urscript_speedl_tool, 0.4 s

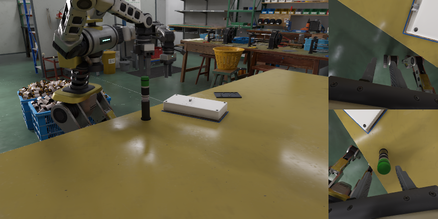R -87 260 1152, 0 100 0, 47 0 -88, 58. L 22 356 1472, 0 100 0, -47 0 -88, 32. Base. Camera 490, 0 36 93, 100 0 0

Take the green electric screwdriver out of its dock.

speedl(in_tool([-0.001, 0.005, 0.063, 0.02, 0.01, 0.00]), a=5) # right
rq_move(121) # right
speedl(in_tool([0.000, 0.000, 0.000, 0.00, 0.00, 0.00]), a=5) # left
rq_move(182) # left
set_base([0.000, 0.000, 0.000])
